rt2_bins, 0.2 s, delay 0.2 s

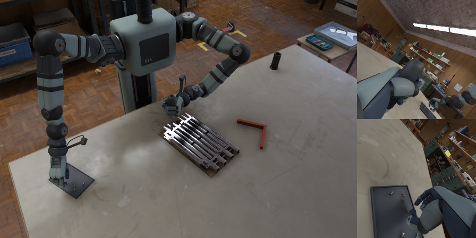R 401 -545 27, 0 0 -100, 83 -55 0, 5, tips 15 27 91, 15 52 92, 5 36 62, -9 34 55. L 382 -129 180, -25 -96 11, -97 24 -9, 0, tips 31 -54 86, 16 -28 62, 5 -27 61, -7 -24 57. Base. Camera 1101 -506 939, -59 38 -71, 54 84 1

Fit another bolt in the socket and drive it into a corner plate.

0 128 128 128 128 128 128 242 128 128 128 128 128 128 128 128 128 128 128 128 129 128 128 128 128 128 255 128 128 128 128 128 128 128 128 128 128 128 128 128 128 128
